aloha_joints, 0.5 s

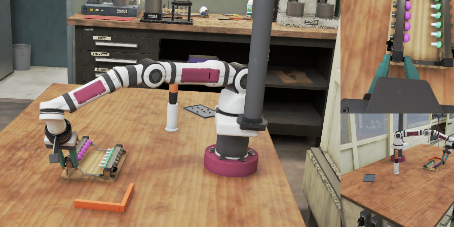R joints -32 77 35 -63 109 95, 480 161 50, -2 -57 -82, -100 4 0, 27. Camera 150 1472 652, 3 -95 -31, -100 -5 5
[-0.555, 1.350, 0.606, -1.104, 1.895, 1.656, 0.33]

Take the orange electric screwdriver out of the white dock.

[-0.542, 1.223, 0.745, -1.093, 1.864, 1.648, 0.33]
